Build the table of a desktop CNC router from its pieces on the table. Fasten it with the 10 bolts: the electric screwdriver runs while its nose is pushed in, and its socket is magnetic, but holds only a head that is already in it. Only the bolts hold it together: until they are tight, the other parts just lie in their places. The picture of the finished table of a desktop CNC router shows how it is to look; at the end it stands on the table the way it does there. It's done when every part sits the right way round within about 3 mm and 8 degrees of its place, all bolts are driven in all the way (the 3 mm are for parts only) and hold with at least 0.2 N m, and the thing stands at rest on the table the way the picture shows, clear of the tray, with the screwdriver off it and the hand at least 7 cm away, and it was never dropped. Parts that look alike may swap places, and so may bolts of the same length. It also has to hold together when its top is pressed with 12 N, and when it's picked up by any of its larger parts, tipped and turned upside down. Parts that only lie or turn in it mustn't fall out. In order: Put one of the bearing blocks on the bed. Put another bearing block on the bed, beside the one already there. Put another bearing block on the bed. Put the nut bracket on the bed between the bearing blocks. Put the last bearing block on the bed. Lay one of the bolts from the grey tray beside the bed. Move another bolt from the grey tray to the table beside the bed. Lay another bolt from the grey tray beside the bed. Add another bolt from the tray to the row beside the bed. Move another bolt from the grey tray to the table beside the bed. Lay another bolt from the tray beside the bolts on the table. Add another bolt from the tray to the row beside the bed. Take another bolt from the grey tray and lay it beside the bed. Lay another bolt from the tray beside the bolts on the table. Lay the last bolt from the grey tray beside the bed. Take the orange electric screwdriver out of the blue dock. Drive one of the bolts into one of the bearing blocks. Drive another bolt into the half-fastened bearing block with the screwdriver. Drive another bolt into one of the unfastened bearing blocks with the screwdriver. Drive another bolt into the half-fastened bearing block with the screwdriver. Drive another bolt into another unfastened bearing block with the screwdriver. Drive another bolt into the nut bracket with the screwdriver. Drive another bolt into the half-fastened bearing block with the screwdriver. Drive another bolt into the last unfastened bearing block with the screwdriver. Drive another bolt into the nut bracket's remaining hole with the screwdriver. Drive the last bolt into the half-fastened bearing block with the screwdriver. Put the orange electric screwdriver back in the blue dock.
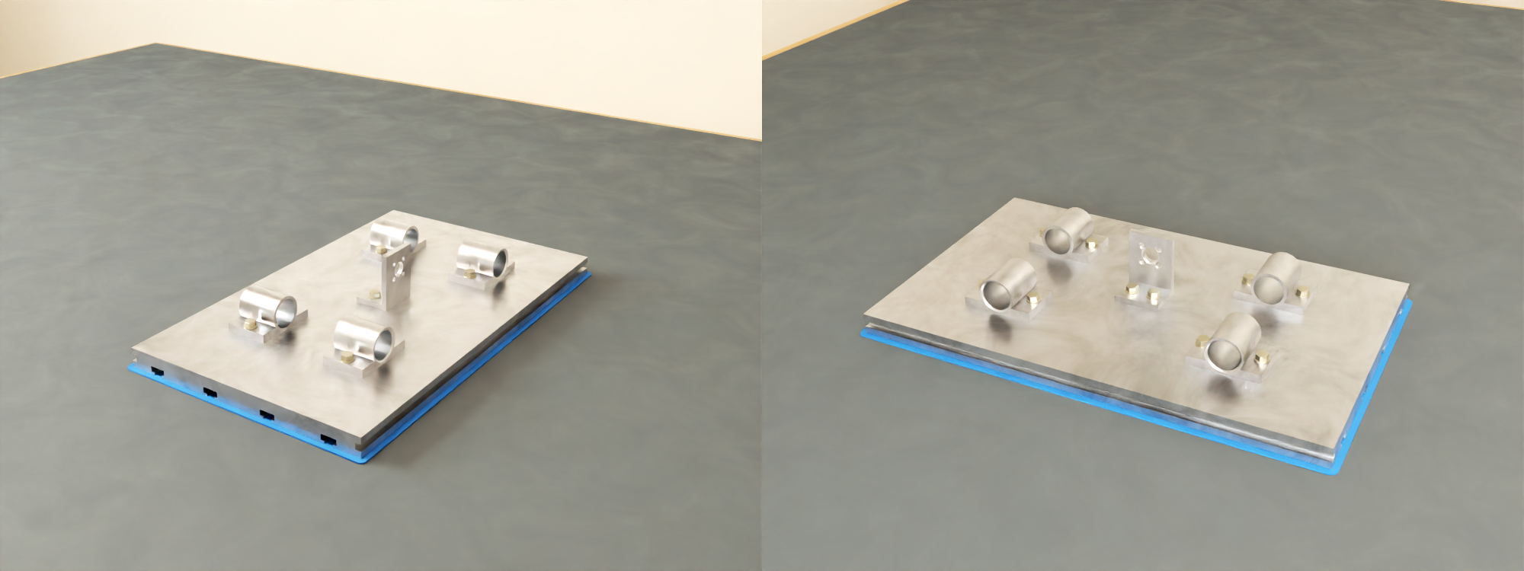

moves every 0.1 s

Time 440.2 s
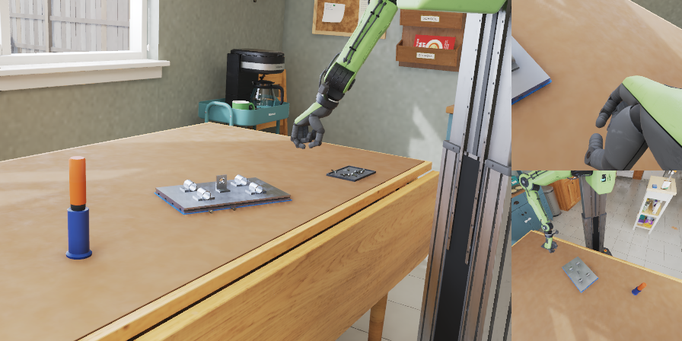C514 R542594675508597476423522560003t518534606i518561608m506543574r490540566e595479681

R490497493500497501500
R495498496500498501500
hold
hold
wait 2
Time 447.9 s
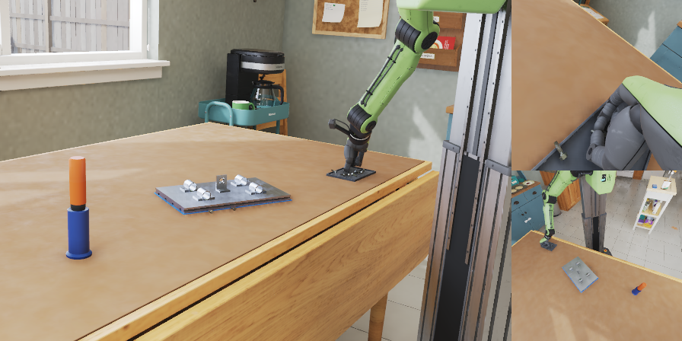C514 R578618709487599502526501597000t518538605i519552606m506544572r490540563e608507661

R500499499i500497500m500500497r500500497
R500496499m500500497r500500497
R500492500m500500497r500500497
R500490501501500500500t501504499i501496498m500500497r500501498
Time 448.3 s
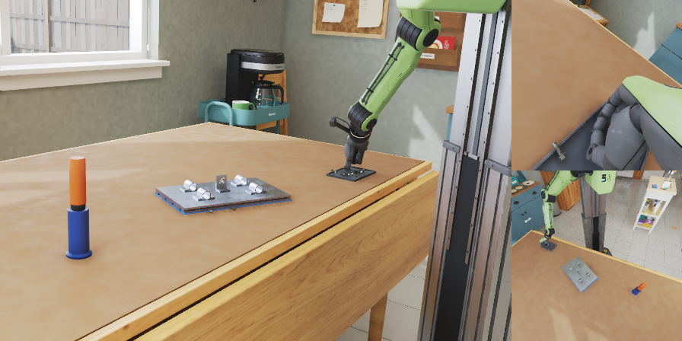C514 R578616709487599503526501597000t517538605i519552608m507544568r490540560e609506662

R500493500m500500497r500501498
Rm500500497r500501498
Rt500504498m500500497r500501498
Rm500501498r500501498
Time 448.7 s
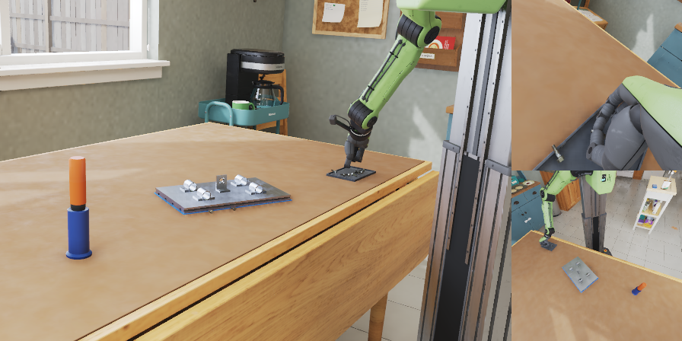C514 R578615709487599503526500597000t518538606i520552608m507544564r490542557e609504663

Rm500501498
Rr500501499
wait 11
Ri501495497
hold
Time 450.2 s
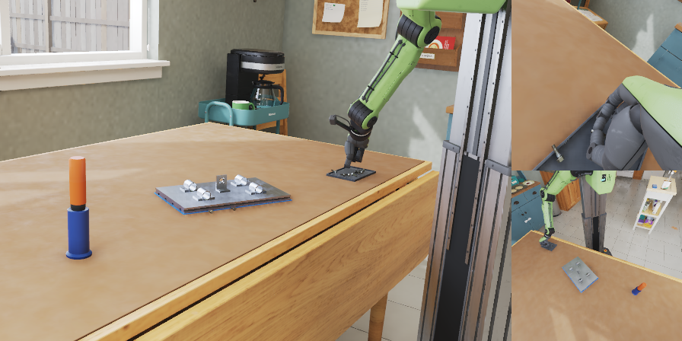C514 R578615709487599503526500597000t518538606i520552608m507545563r490543556e609504663

hold
hold
hold
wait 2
Rt501504499
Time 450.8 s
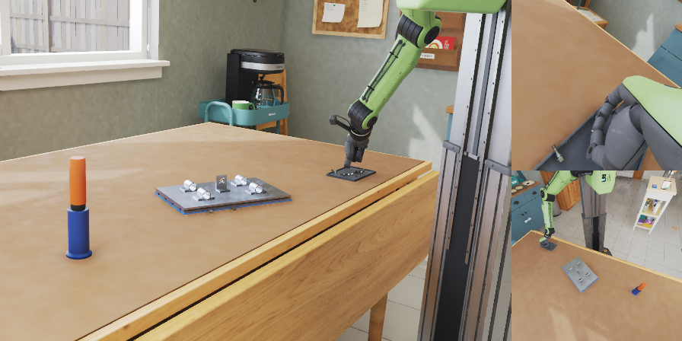C514 R578615709487599503526500597000t518538606i520552608m507545563r490543556e609504663

hold
hold
hold
R498498497499498500500
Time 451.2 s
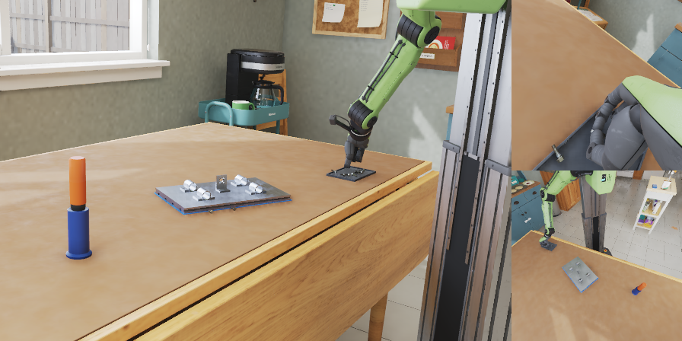C514 R578615709487599503526500597000t518539606i520552608m507545563r490543556e609504663

R496496493499497500500
R493495487498495499500
R490494482497494499500
R487492477497493500500
